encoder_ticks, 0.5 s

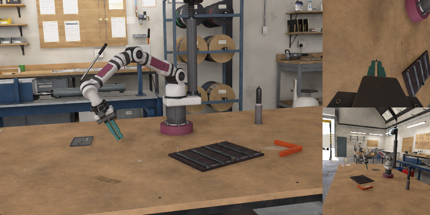R joints 53 61 62 -24 103 99, 274 -314 70, -17 45 -88, 16 89 43, 6. Camera 1698 -378 447, -97 17 -18, 18 98 -3
2653,2740,2754,1770,3217,3174,6

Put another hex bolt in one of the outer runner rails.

2565,2739,2788,1825,3250,2987,0
